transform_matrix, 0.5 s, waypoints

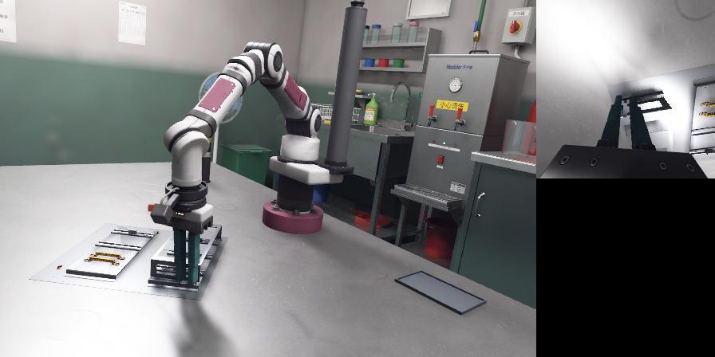R 422 237 32, -9 -6 -99, 56 -83 0, 13. Camera 711 862 376, -57 -79 -22, -82 56 10
matrix: 0.823 0.561 -0.088 0.422 0.558 -0.828 -0.062 0.237 -0.108 0.002 -0.994 0.032; gripper: 0.013

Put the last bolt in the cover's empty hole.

matrix: 0.823 0.561 -0.088 0.421 0.558 -0.828 -0.061 0.235 -0.107 0.002 -0.994 0.023
